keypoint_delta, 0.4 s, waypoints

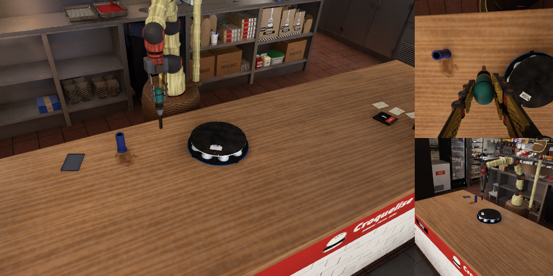R -190 704 1212, 1 100 -1, 89 0 46, 35. Base. Camera 988, 2 61 79, 100 -3 0

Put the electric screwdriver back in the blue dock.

R338499470529500516466500483 B500500500
